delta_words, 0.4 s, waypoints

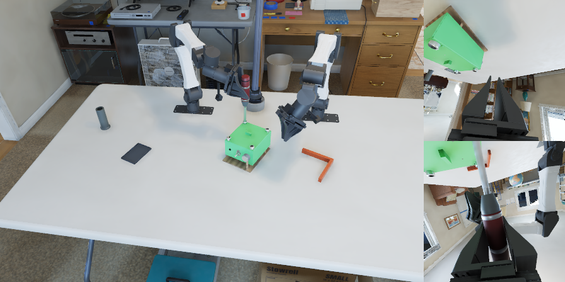R 102 731 1161, 89 26 -38, 40 -4 92, 33. L 230 816 988, -61 76 -22, 33 -1 -94, 14. Camera 979, -3 64 77, 100 5 0

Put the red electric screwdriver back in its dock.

R right 0 close 10 L right 0
